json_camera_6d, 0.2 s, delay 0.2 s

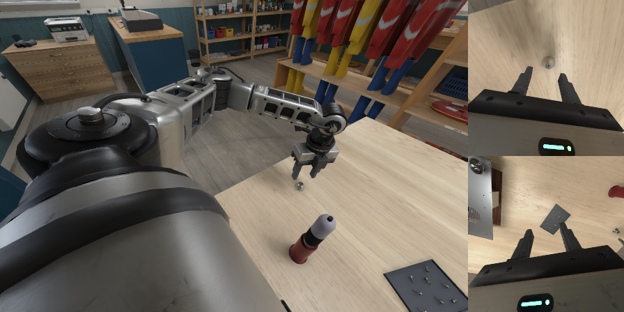R 426 189 134, 0 71 71, -86 -35 36, 52. L 228 61 546, -1 71 70, 99 -8 9, 52. Base. Head 55 45. Camera 503, 0 -71 -71
{"right": {"position": [0.426, 0.189, 0.134], "rotation": [-0.502, 0.611, -0.612, -0.865, -0.355, 0.356], "gripper": 0.052}, "left": {"position": [0.228, 0.061, 0.546], "rotation": [-0.120, -0.699, 0.705, 0.993, -0.081, 0.089], "gripper": 0.052}, "base": [0.000, 0.000, 0.000], "head": [0.958, 0.786]}

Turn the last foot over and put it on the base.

{"right": {"position": [0.426, 0.189, 0.134], "rotation": [-0.502, 0.611, -0.612, -0.865, -0.355, 0.355], "gripper": 0.052}, "left": {"position": [0.232, 0.086, 0.575], "rotation": [-0.112, -0.701, 0.705, 0.994, -0.075, 0.084], "gripper": 0.052}, "base": [0.000, 0.000, 0.000], "head": [0.957, 0.786]}
